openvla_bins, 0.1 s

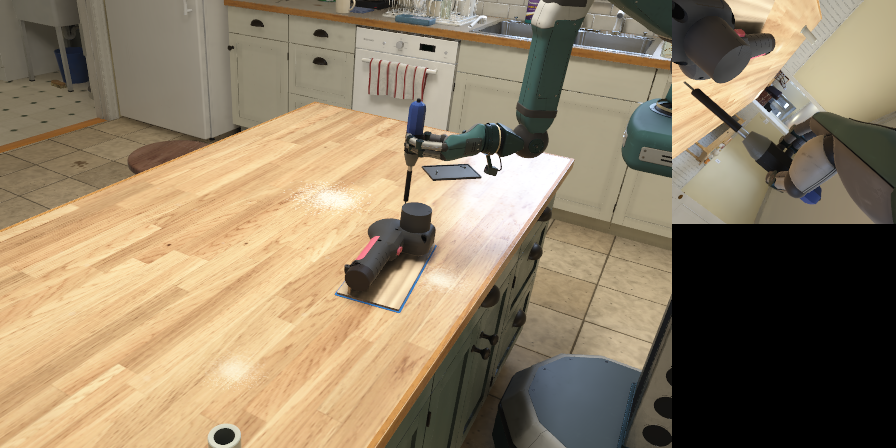R 165 -178 1210, -86 -29 42, -51 39 -77, 26, tips 15 25 124, 24 67 125, 6 67 125. Base. Camera 653, 4 -88 -47

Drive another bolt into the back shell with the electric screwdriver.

128 130 127 128 127 125 31 128 128 128 128 128 128 128 128 128 128 128 128
